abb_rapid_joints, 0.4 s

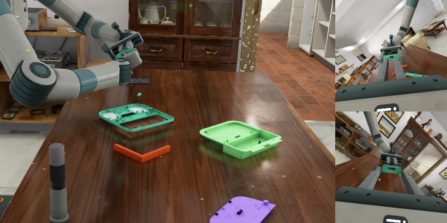R joints 41 47 -65 110 -34 33 -121, 506 -12 246, 2 100 -4, 87 0 50, 74. L joints 37 48 -59 109 -34 38 -121, 500 32 256, 0 -100 0, -87 0 -50, 18. Torso joints 760. Base. Camera 600 -1763 654, 4 94 -33, 100 -3 4
T_ROB_R: MoveAbsJ [41.3,47.1,-65.3,109.6,-34.5,32.7,-120.9], vmax, fine, tool0;
T_ROB_R: g_MoveTo 73.9;
T_ROB_L: MoveAbsJ [36.8,48.0,-59.0,109.5,-33.9,38.0,-121.3], vmax, fine, tool0;
T_ROB_L: g_MoveTo 18.1;
Set_torso [760.4];
Set_base [0.0,0.0,0.0];

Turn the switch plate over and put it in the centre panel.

T_ROB_R: g_MoveTo 68.4;
T_ROB_L: MoveAbsJ [37.8,46.0,-60.8,110.3,-36.1,34.3,-119.2], vmax, fine, tool0;
Set_base [-0.2,0.0,0.0];
